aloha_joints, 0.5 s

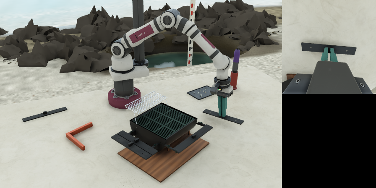R joints -45 51 79 -11 52 -91, 355 363 56, 4 9 -100, 86 50 8, 7. Camera 1349 -299 773, -85 24 -47, 29 96 -3
[-0.780, 0.890, 1.382, -0.192, 0.907, -1.587, 0.08]

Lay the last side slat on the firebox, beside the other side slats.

[-0.633, 0.665, 1.642, -0.188, 0.685, -0.996, 0.00]
